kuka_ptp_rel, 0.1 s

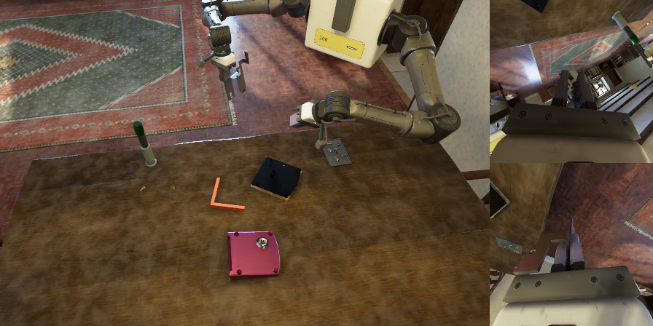R joints 50 70 -48 126 83 -94 -121, 406 -336 265, 5 9 -99, -15 -98 -10, 3. L joints 70 40 -67 105 98 -63 -81, 522 65 315, 4 -71 -71, 64 -53 56, 14. Torso joints 604. Base. Camera 1281 415 1095, -51 -38 -77, -59 81 -1

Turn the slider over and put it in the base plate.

R: PTP_REL {A1 -0.02, A2 -3.17, A3 0.20, A4 -1.30, A5 -0.02, A6 1.93, A7 0.16}
R: GRIP(0.4)
L: PTP_REL {A1 -0.70, A2 -0.89, A3 -0.01, A4 0.82, A5 -1.34, A6 1.06, A7 -3.83}
